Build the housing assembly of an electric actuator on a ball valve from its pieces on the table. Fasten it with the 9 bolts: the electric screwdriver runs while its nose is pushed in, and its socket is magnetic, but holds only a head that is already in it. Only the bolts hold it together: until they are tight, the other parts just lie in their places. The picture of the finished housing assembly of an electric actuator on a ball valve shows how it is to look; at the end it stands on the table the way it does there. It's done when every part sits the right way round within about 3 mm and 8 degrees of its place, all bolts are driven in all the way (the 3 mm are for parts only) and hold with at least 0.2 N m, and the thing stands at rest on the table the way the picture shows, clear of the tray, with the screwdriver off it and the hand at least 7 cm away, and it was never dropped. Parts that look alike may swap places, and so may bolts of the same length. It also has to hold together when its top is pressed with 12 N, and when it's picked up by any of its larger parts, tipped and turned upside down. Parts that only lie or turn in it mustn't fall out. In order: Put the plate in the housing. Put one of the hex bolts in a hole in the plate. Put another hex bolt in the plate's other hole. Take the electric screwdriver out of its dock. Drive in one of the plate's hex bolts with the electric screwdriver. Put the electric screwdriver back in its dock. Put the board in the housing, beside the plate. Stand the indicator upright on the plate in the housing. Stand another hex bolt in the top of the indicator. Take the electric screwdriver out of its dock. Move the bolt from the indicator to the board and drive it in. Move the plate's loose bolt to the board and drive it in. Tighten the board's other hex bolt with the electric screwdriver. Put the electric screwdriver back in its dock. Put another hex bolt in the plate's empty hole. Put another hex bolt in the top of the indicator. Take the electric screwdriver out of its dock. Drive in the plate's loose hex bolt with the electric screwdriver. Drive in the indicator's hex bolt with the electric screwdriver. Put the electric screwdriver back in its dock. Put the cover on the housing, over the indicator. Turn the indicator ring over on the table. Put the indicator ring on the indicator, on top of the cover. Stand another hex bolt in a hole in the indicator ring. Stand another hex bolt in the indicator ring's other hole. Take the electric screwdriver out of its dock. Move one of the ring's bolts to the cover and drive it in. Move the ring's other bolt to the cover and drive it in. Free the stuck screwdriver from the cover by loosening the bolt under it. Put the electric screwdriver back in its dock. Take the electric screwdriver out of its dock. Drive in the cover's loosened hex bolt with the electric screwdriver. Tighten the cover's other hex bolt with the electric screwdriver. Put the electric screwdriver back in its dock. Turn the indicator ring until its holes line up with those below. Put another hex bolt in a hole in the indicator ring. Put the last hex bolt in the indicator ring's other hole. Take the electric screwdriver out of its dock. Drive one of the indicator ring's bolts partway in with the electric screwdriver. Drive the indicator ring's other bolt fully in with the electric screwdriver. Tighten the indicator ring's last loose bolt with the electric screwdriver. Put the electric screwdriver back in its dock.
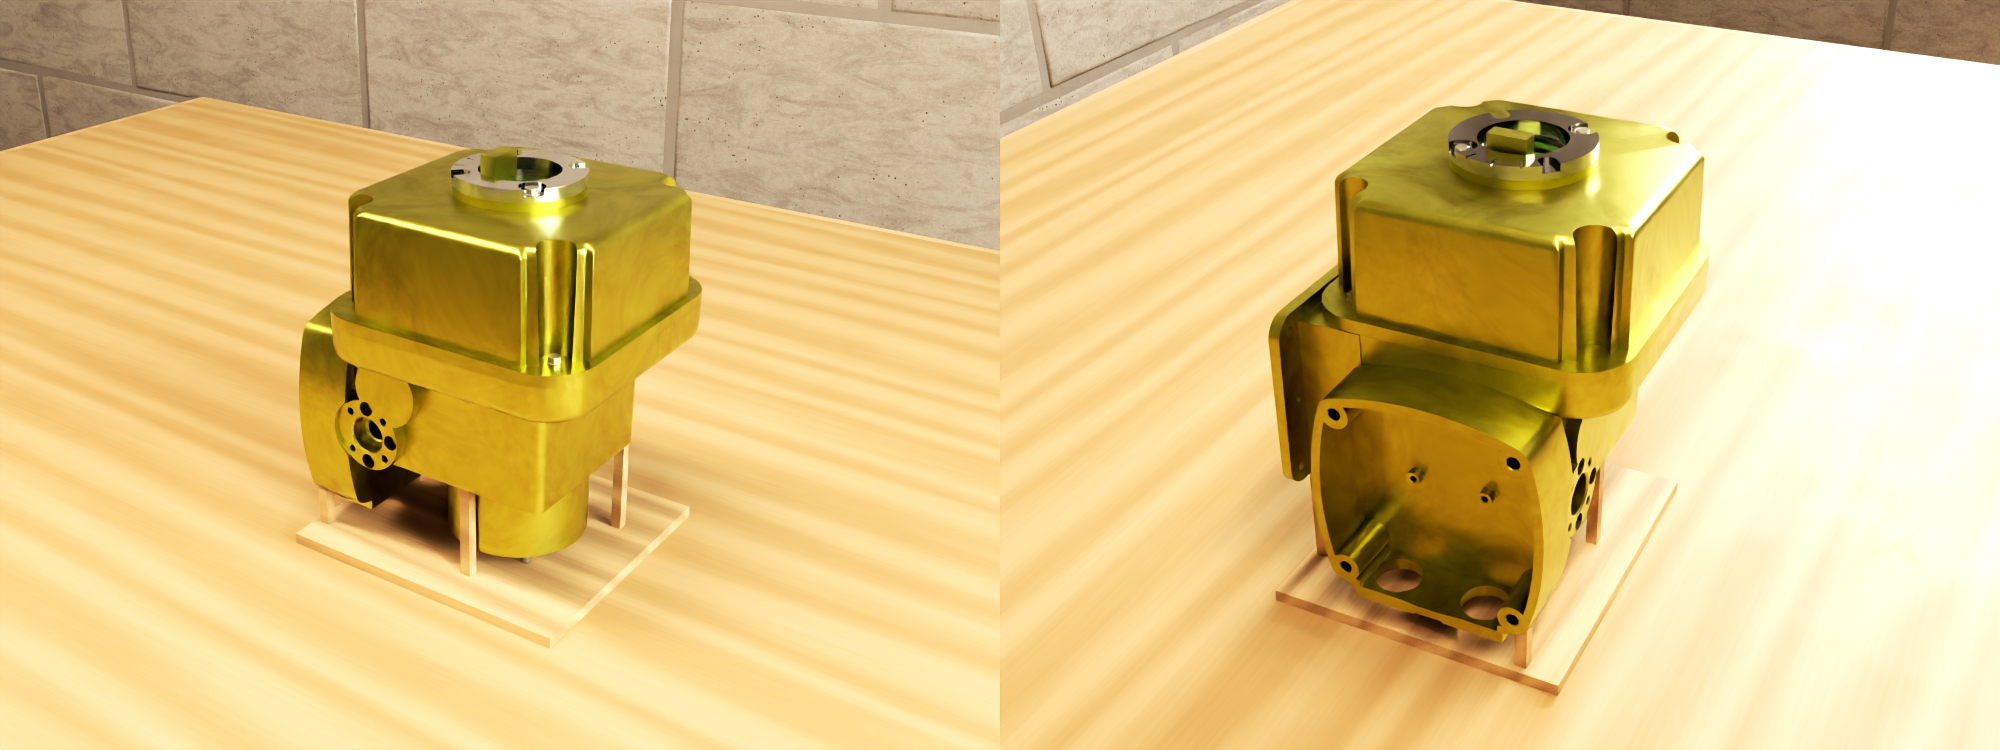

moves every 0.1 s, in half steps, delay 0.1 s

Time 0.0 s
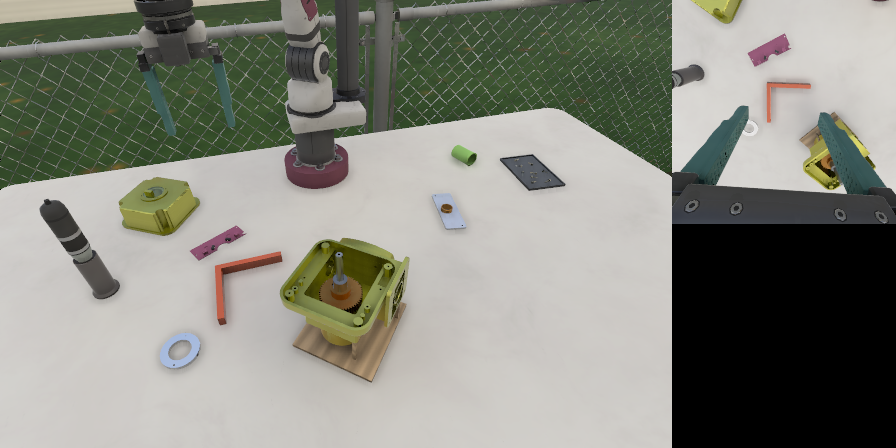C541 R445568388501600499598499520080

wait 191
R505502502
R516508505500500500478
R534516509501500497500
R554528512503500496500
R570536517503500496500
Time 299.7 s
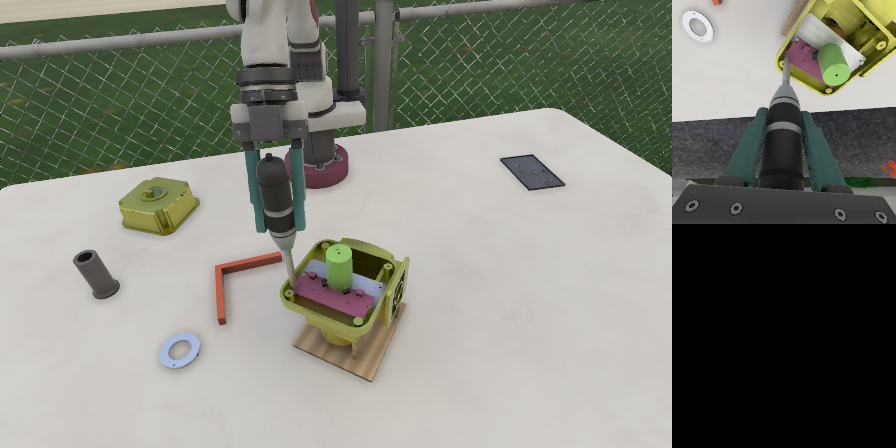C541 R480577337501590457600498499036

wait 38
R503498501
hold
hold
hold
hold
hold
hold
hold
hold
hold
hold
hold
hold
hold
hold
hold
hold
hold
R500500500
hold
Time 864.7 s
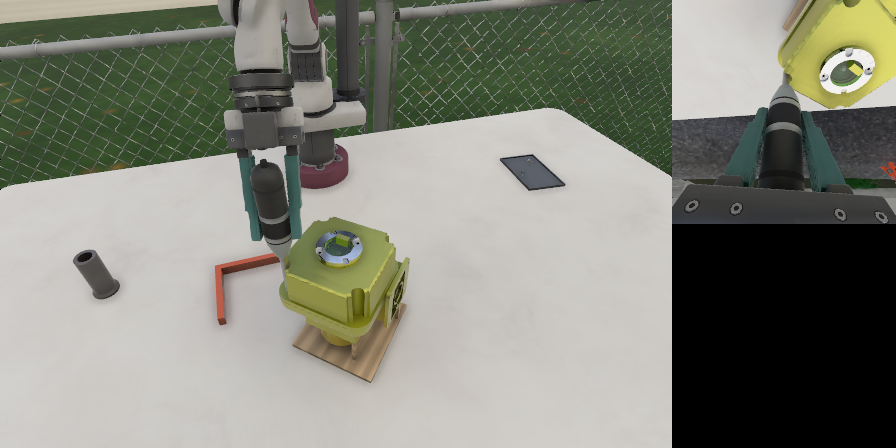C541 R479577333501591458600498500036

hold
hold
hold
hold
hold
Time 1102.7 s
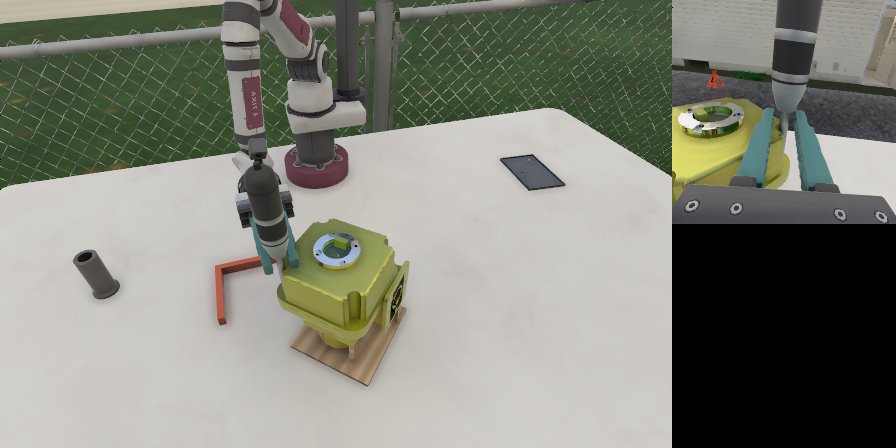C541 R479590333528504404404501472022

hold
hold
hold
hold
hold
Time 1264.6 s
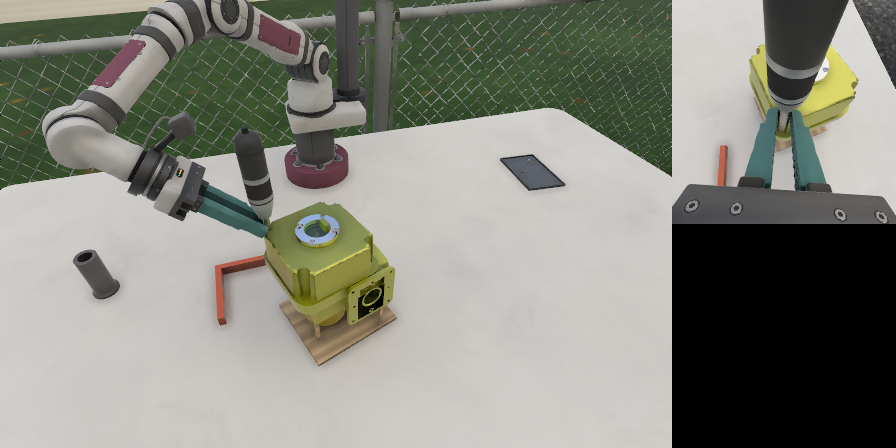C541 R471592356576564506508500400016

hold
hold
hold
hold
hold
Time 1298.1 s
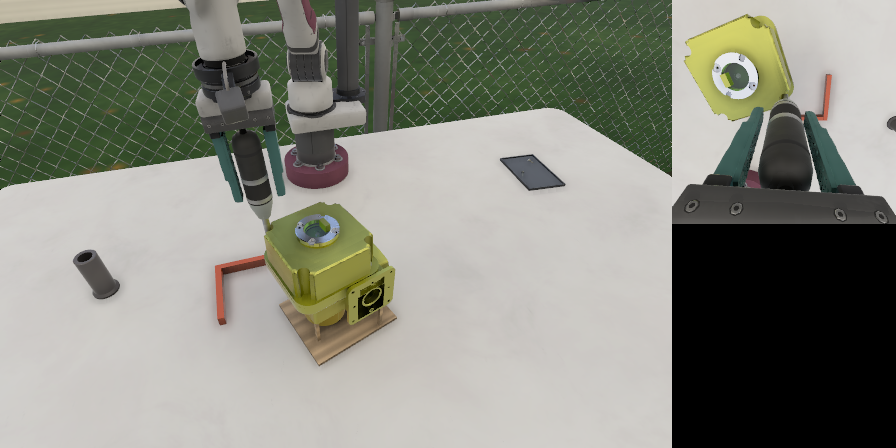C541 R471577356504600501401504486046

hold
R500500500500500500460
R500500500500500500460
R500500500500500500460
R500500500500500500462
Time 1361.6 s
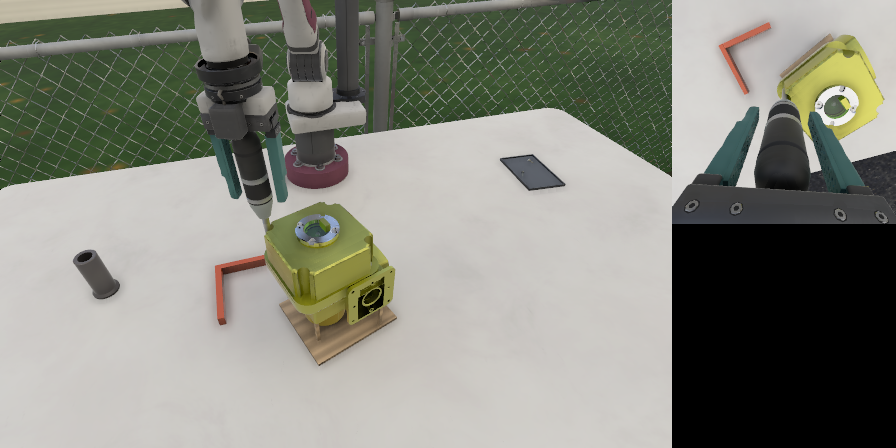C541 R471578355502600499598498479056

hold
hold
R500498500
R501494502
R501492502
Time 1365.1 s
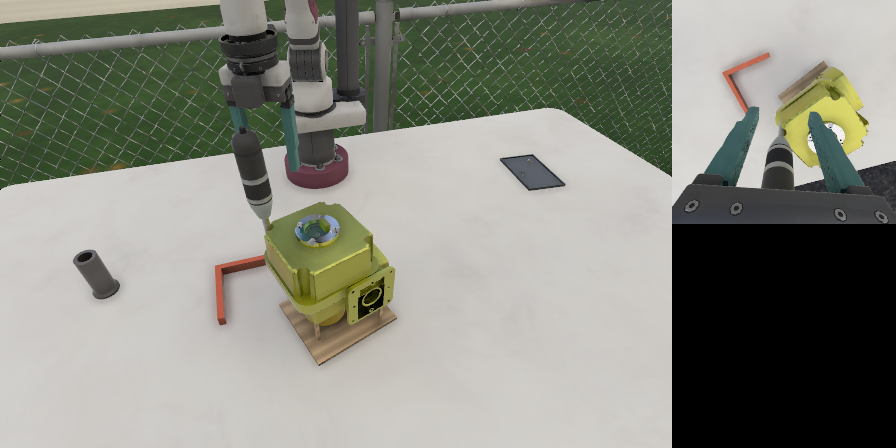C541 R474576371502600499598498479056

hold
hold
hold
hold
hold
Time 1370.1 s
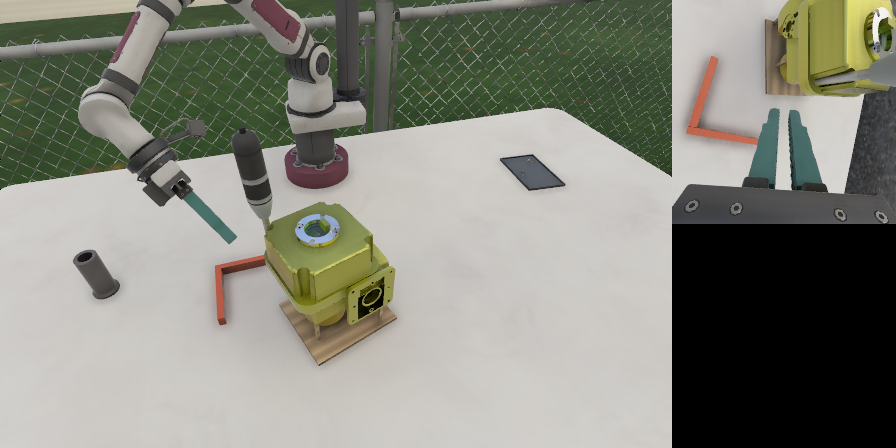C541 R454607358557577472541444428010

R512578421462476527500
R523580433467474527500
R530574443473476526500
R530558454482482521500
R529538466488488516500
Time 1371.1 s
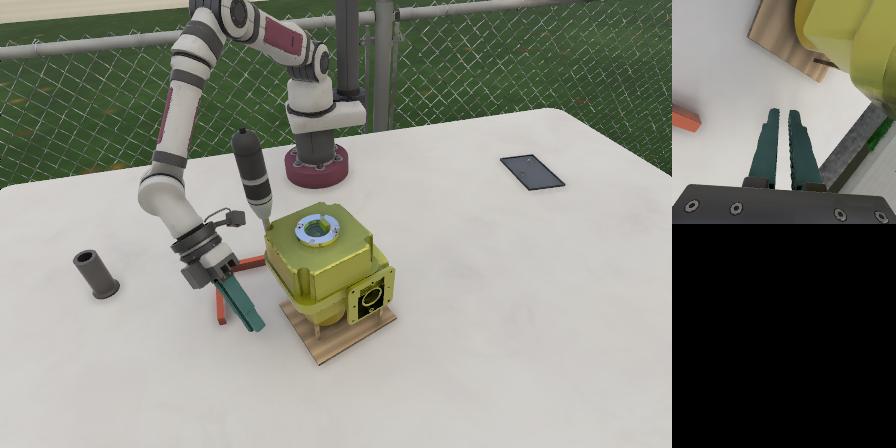C541 R465629336545580462568441457010

R508502493
hold
R502500499
hold
hold
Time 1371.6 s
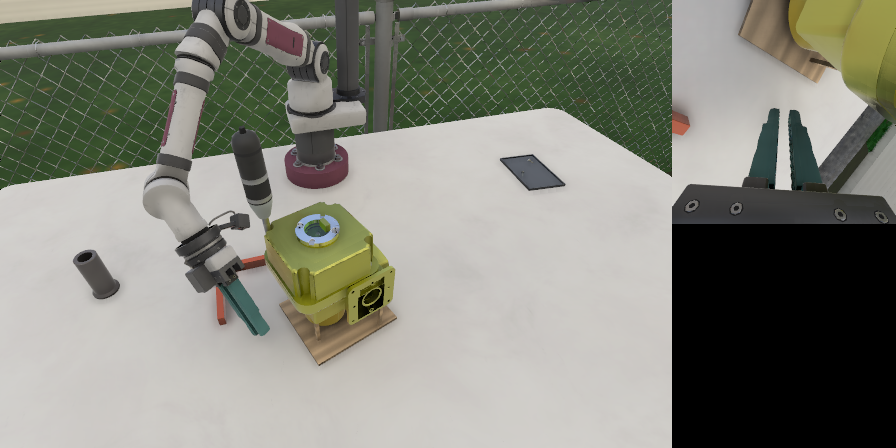C541 R466629335545580461568441457010

hold
hold
hold
hold
hold
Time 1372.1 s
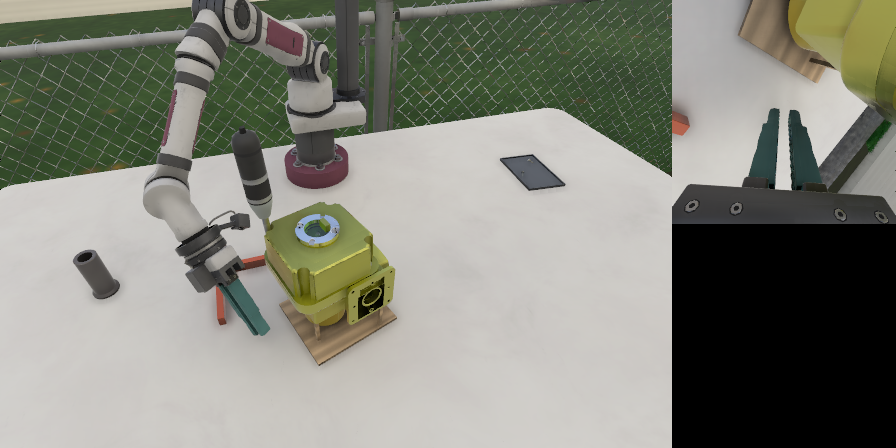C541 R466629335545580461568441457010

hold
hold
hold
hold
hold
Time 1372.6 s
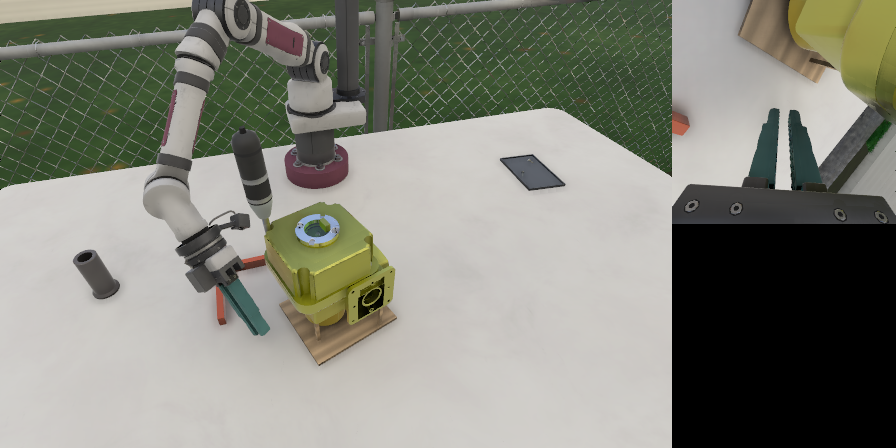C541 R466629335545580461568441457010

hold
hold
hold
hold
hold
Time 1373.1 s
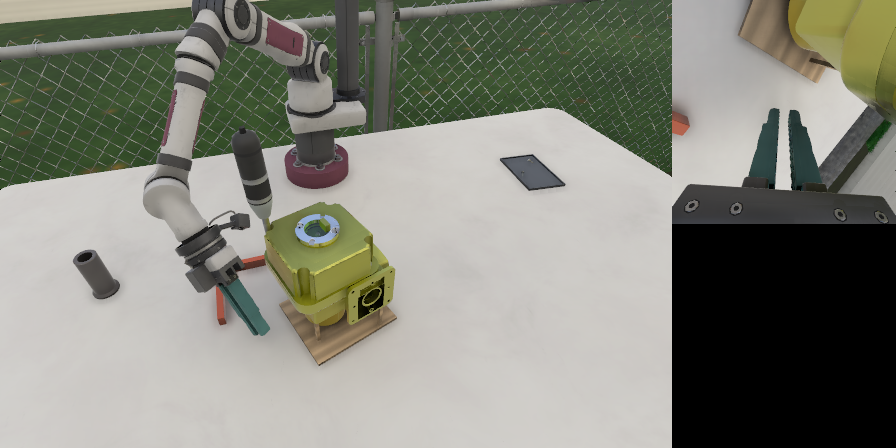C541 R466629335545580461568441457010

hold
hold
hold
hold
hold
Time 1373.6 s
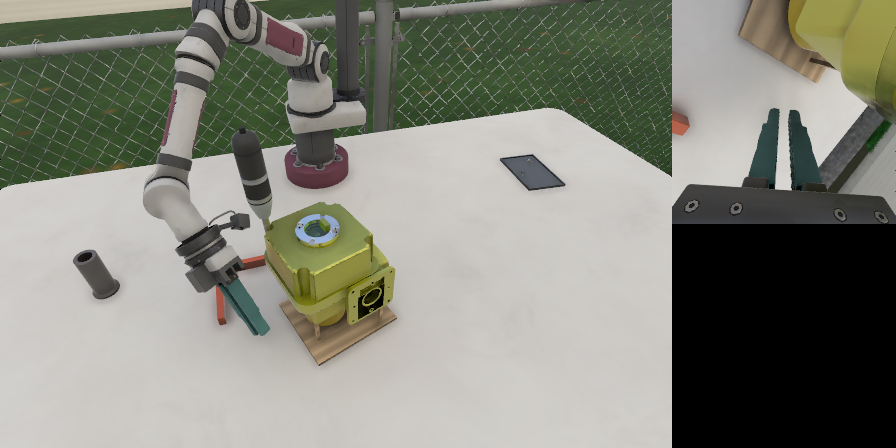C541 R466629335545580461568441457010

hold
hold
hold
hold
hold
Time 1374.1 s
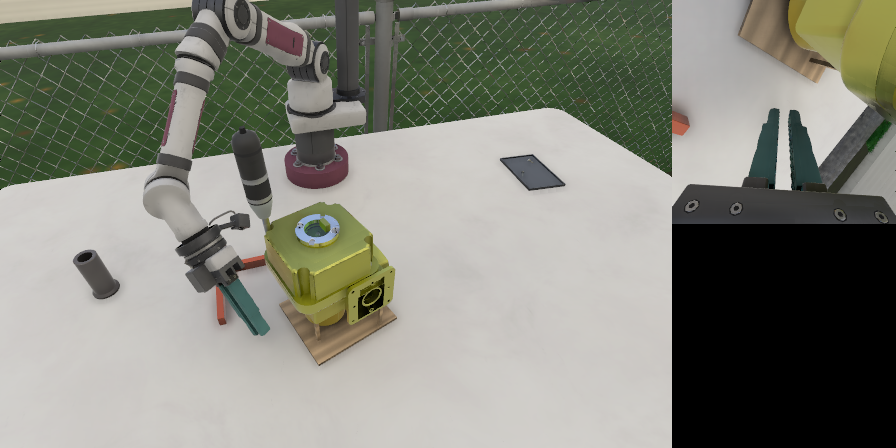C541 R466629335545580461568441457010

hold
hold
hold
hold
hold
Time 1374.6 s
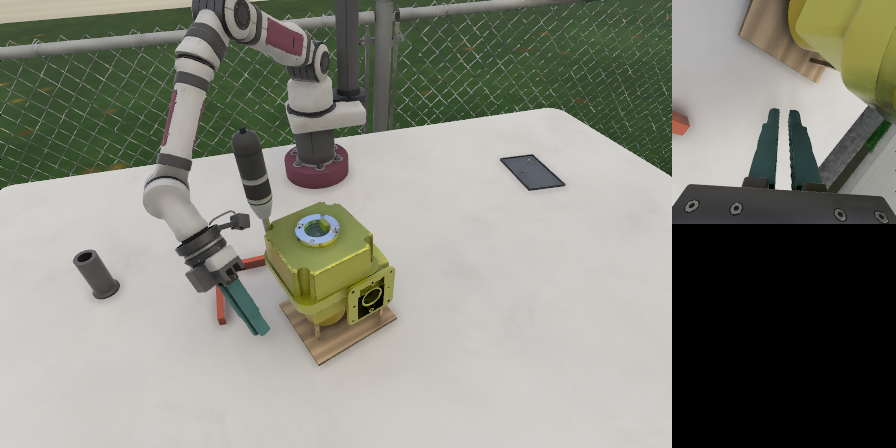C541 R466629335545580461568441457010

hold
hold
hold
hold
hold
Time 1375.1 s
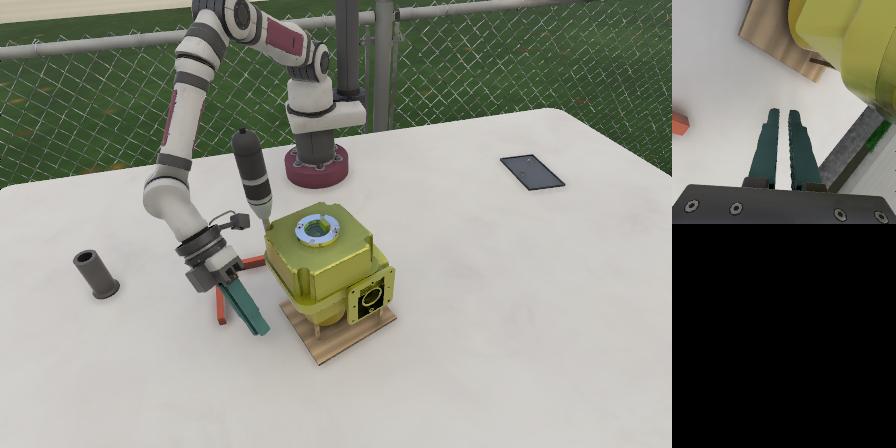C541 R466629335545580461568441457010

hold
hold
hold
hold
hold
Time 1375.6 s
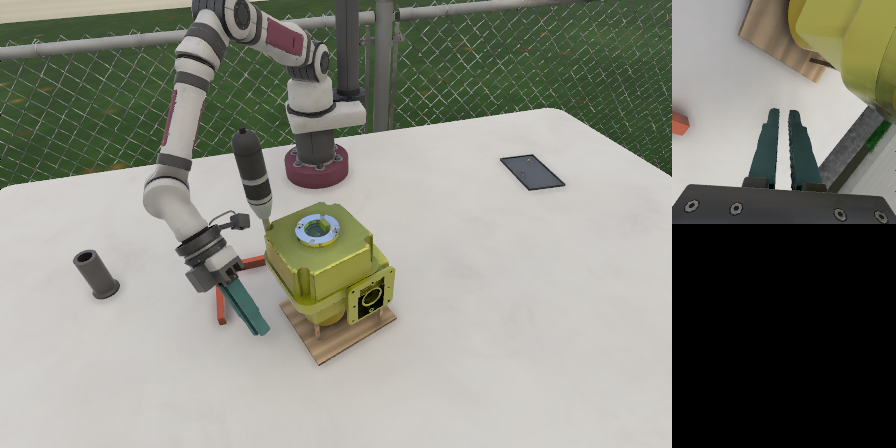C541 R466629335545580461568441457010

hold
hold
hold
hold
hold
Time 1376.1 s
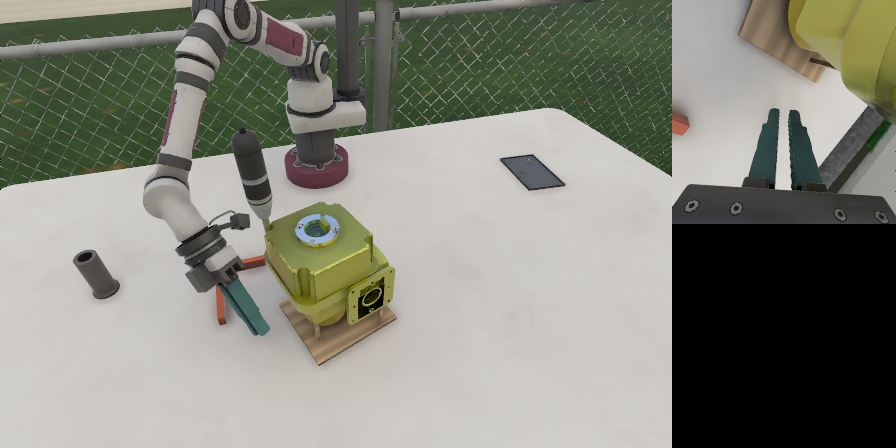C541 R466629335545580461568441457010

hold
hold
hold
hold
R502500499
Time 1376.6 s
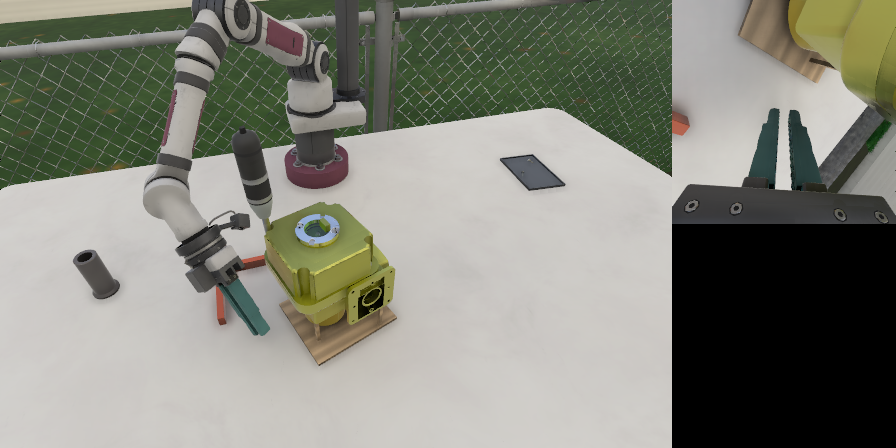C541 R466629335545580461568441457010

R504498498499498498500
R508496498497496495500
R512496498493494492500
R516496496492492489500
R520494496491490487500
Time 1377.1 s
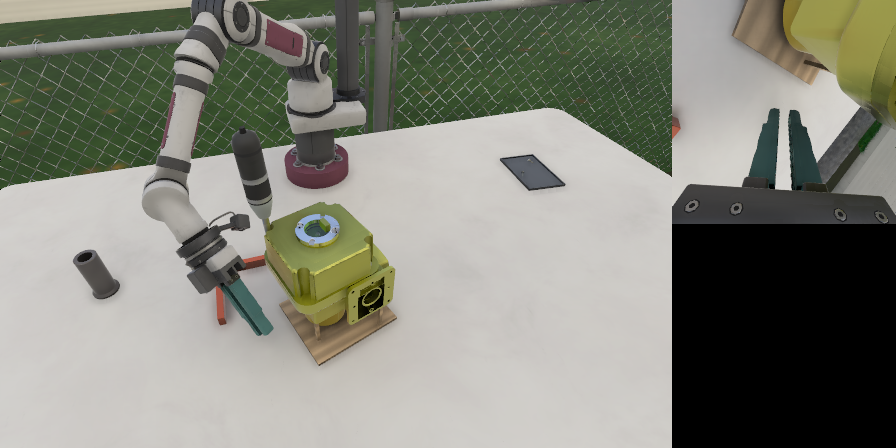C541 R468629335551576460566436462010

R520492496492490489500
R519492497493492490500
R514494497493494492500
R510496497
R504498500498498496500
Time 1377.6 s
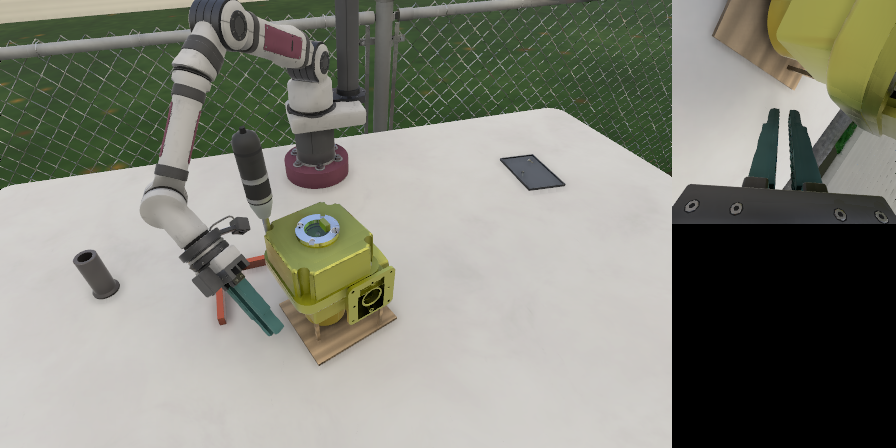C541 R472627334559570459564429470010

hold
R500500500
hold
hold
hold
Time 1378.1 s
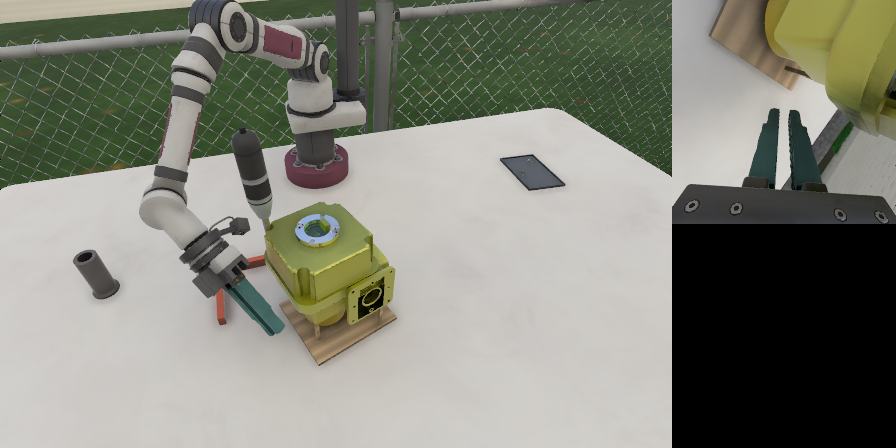C541 R473627334560569460563428471010

hold
hold
hold
hold
hold
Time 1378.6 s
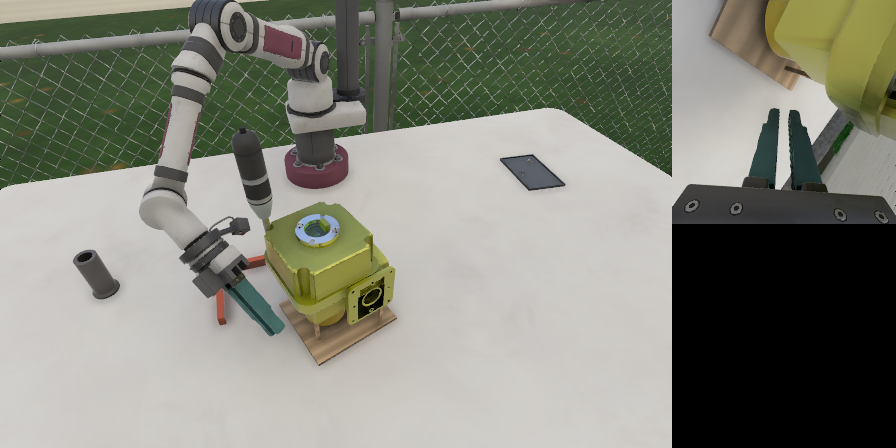C541 R473627334560569460563428471010

hold
hold
hold
hold
hold
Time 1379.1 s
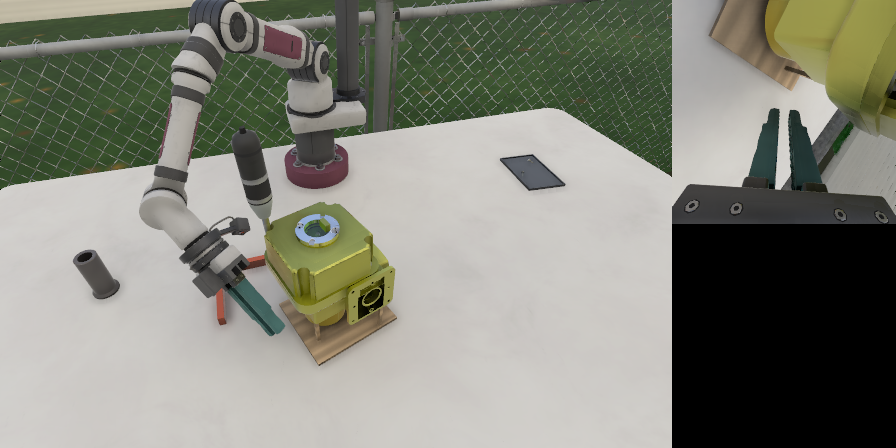C541 R473627334560569460563428471010

hold
hold
hold
hold
hold
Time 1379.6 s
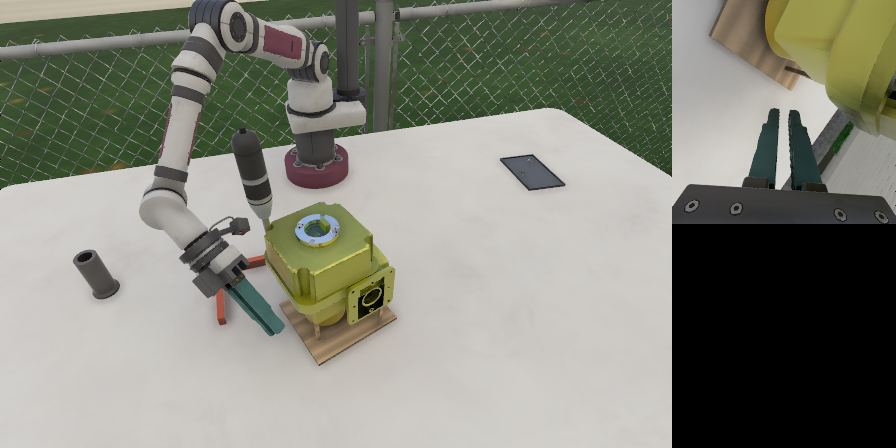C541 R473627334560569460563428471010

hold
hold
hold
hold
hold
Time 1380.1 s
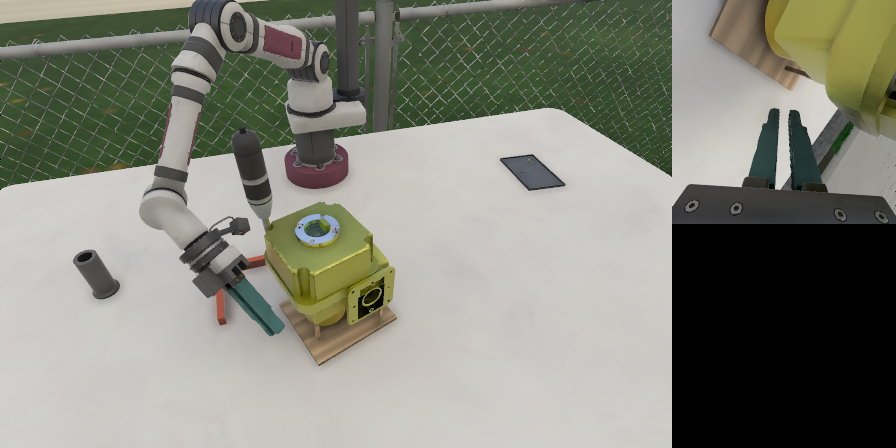C541 R473627334560569460563428471010

hold
hold
hold
hold
hold
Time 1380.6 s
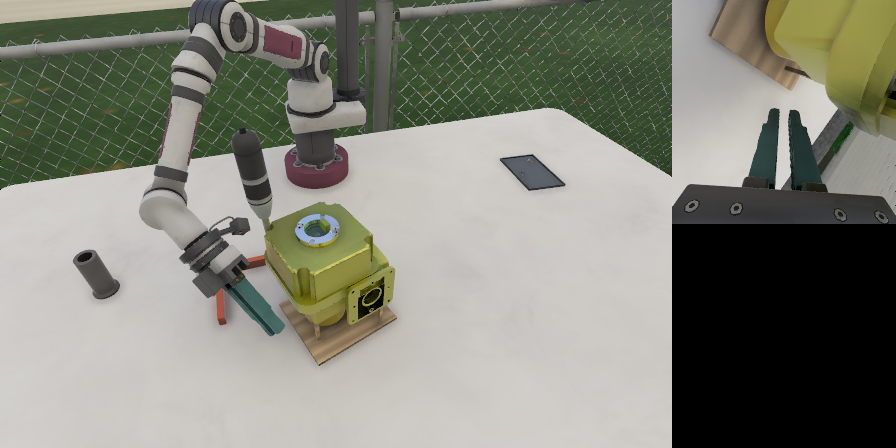C541 R473627334560569460563428471010

hold
hold
hold
hold
hold
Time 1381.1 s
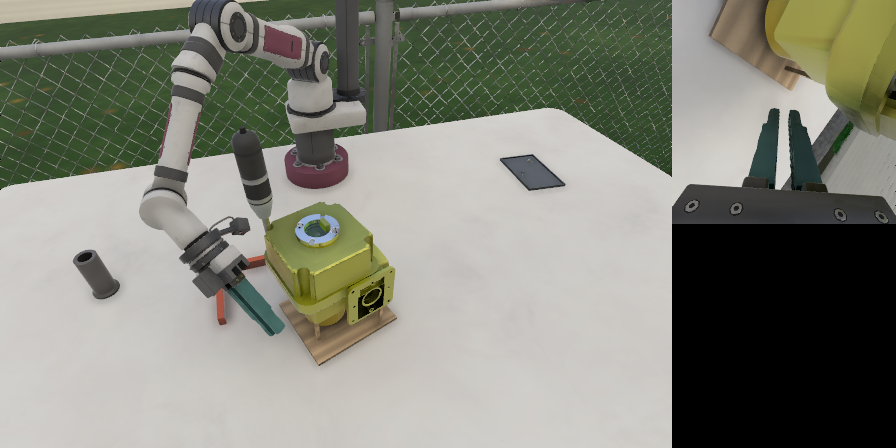C541 R473627334560569460563428471010

hold
hold
hold
hold
hold
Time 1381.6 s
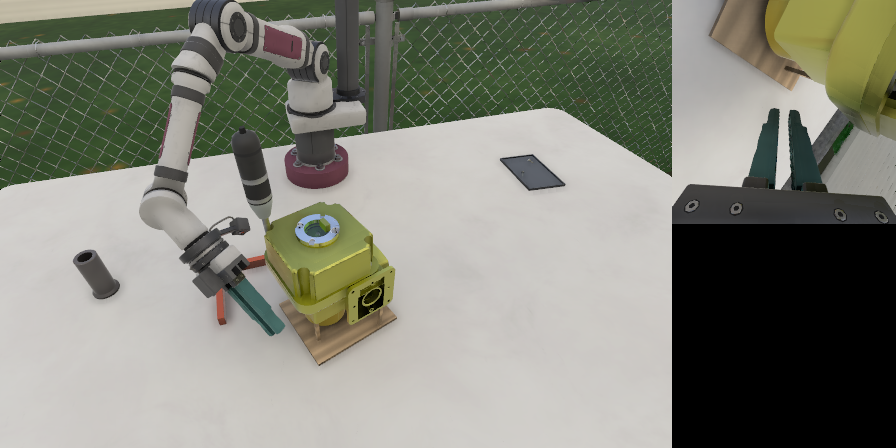C541 R473627334560569460563428471010

hold
hold
hold
hold
hold
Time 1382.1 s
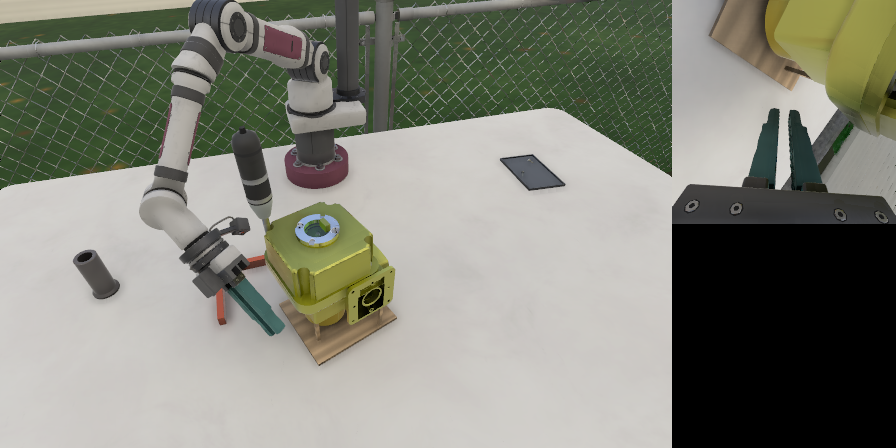C541 R473627334560569460563428471010

hold
hold
hold
hold
hold
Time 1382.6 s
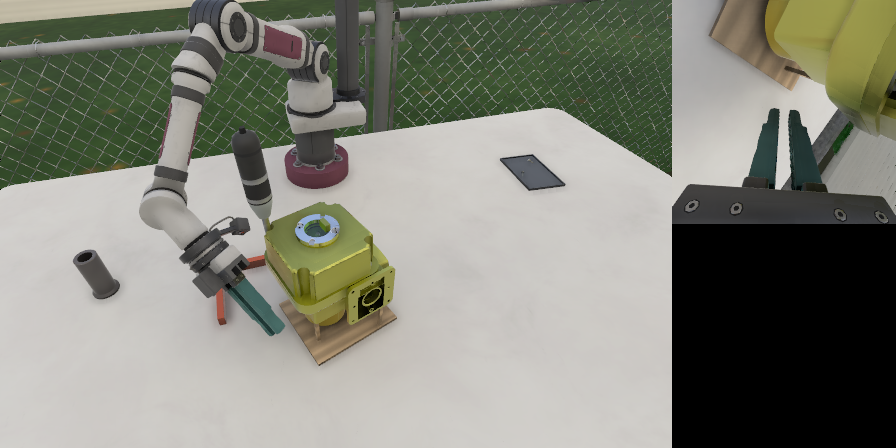C541 R473627334560569460563428471010

hold
hold
hold
hold
hold
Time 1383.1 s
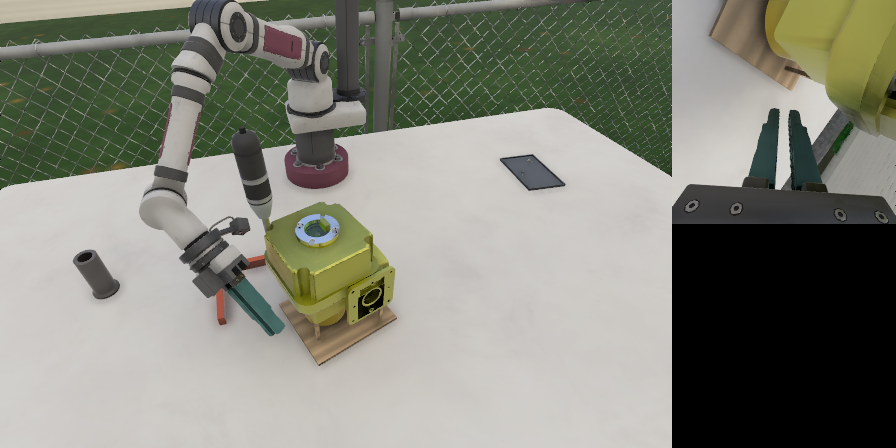C541 R473627334560569460563428471010

R496500502
R492500507
R485498510
R476496515502502499510
R470490516506506494500
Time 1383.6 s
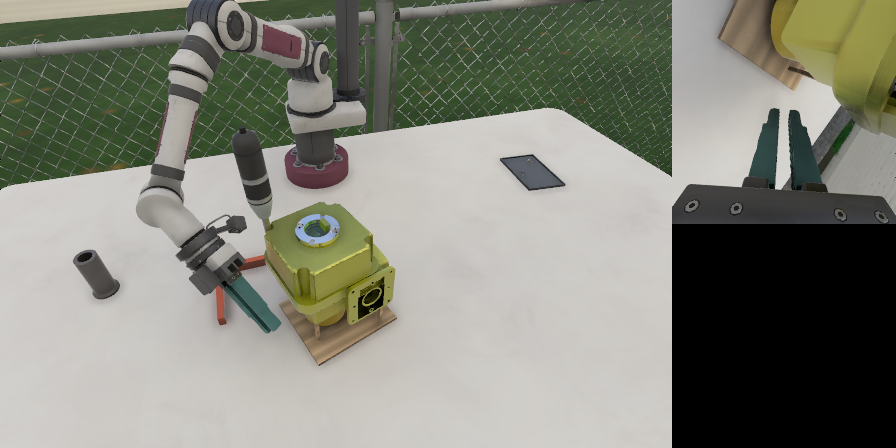C541 R469627336560569459563428470010

R467480511515514490500
R470466503525524484500
R474454494535532476500
R478444494542540473500
R481438499547544470500
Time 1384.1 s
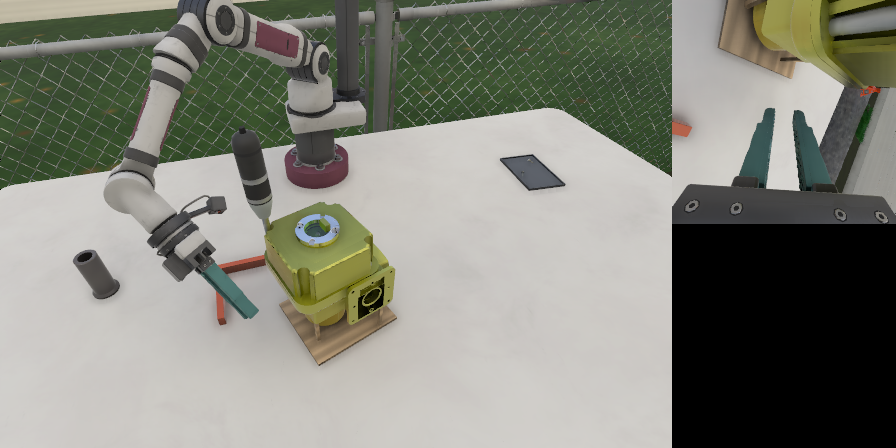C541 R462617337562569462540431440020

R485436510550544471500
R488438525553544471500
R491438541553546471500
R494438556554546473500
R499438566553544476500
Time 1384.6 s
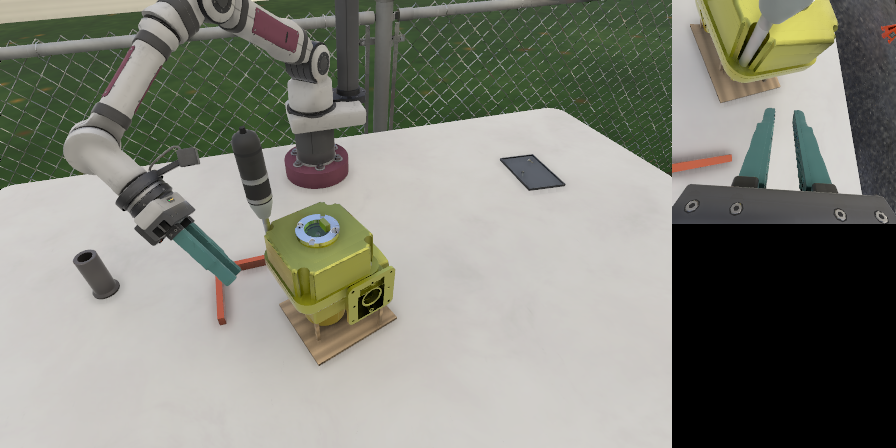C541 R459600345565569468493464407020

R506442574550540480500
R510454565542534482500
R512468548532526487500
R515486528520514491500
R519500510
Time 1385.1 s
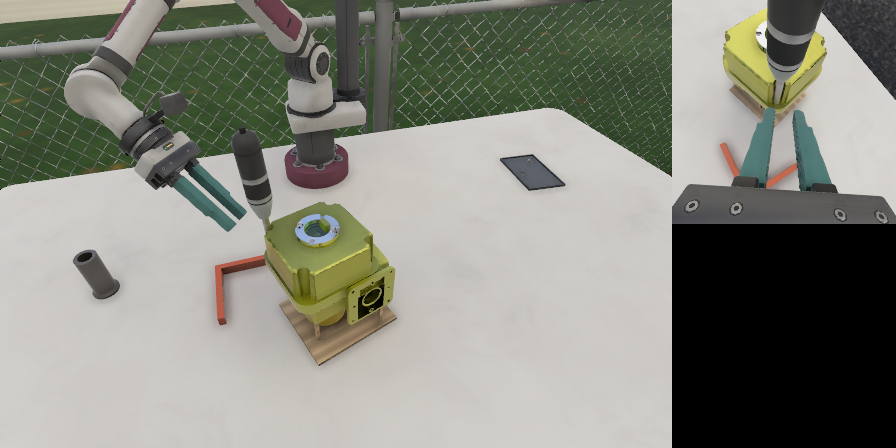C541 R461590359566569472464498407020

R521506498504500498500
R519506492
R513504495
R509502495
R505500497
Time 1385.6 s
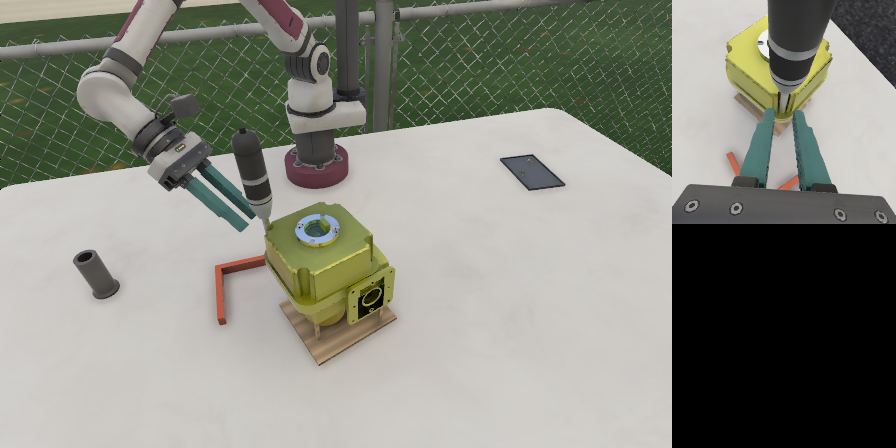C541 R465591358567569474464500407020

hold
hold
hold
hold
hold
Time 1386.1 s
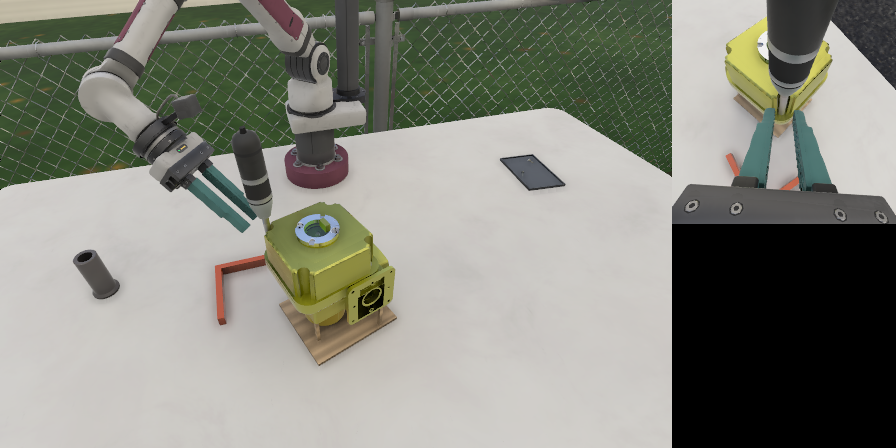C541 R465591358567569474464500407020

hold
hold
hold
hold
hold
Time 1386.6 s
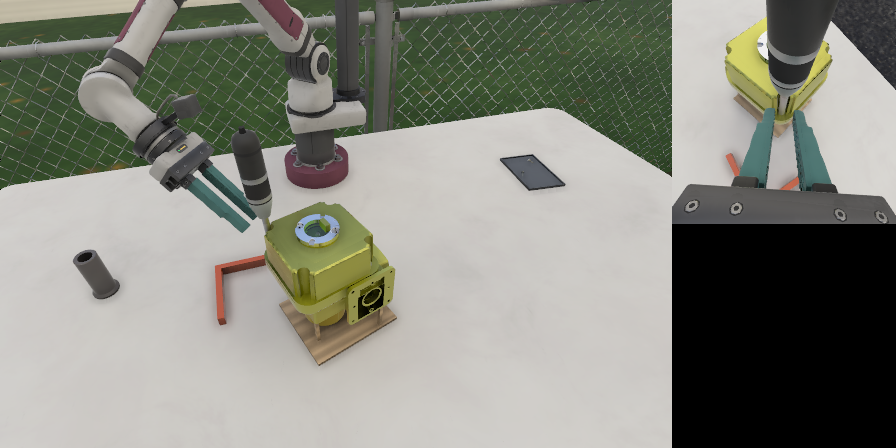C541 R465591358567569474464500407020

hold
hold
R500500500500500500494
R502502499
hold
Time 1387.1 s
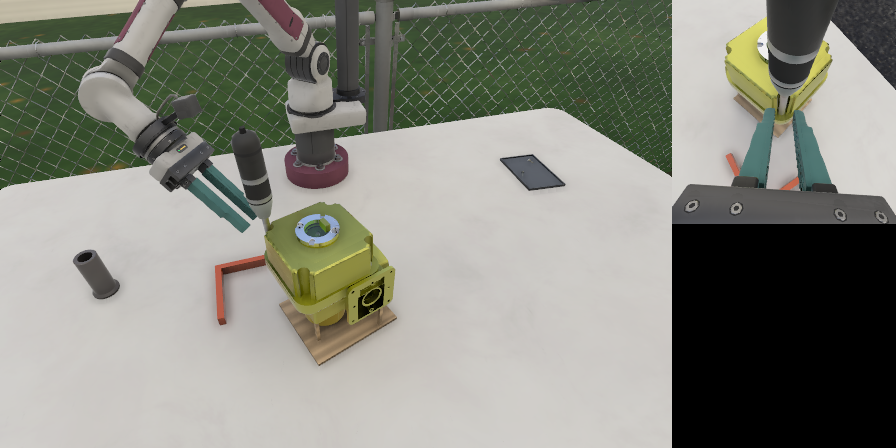C541 R465591357567569474464500407015

hold
hold
R503500501
R506500499
R507500496
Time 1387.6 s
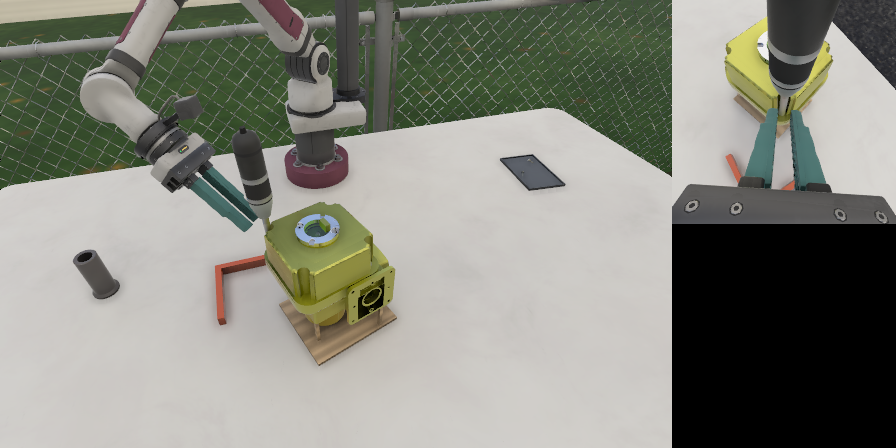C541 R466591357567569474464500407014

R507502496
R508502498
R508502498
R508502498
R508504498
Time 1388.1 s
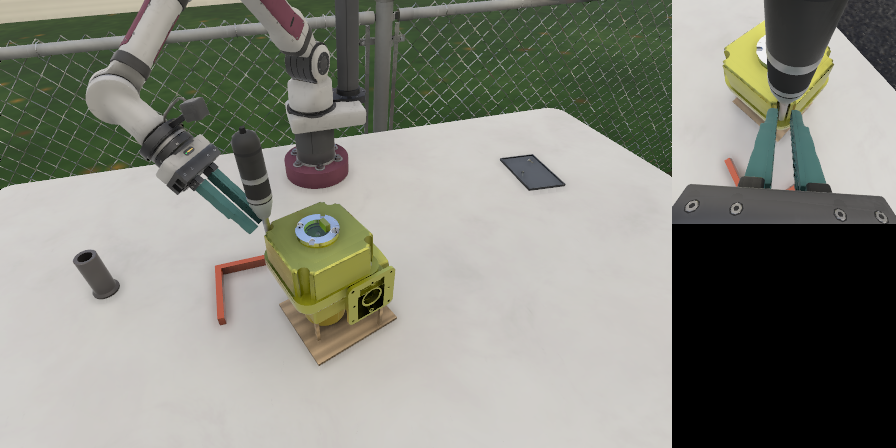C541 R468592357567569474464500407014

R508504498
R506502499
R506500499
R504500498
R504500498
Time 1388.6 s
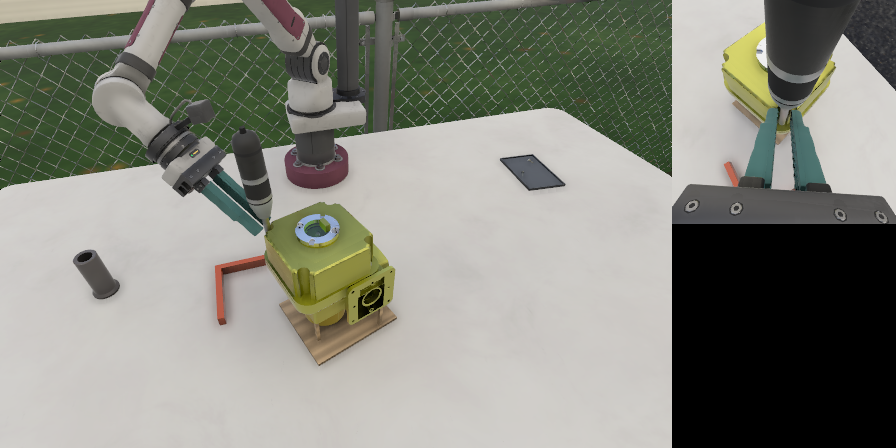C541 R470592356567569474464500407014

hold
R502502499
R502502499
hold
hold
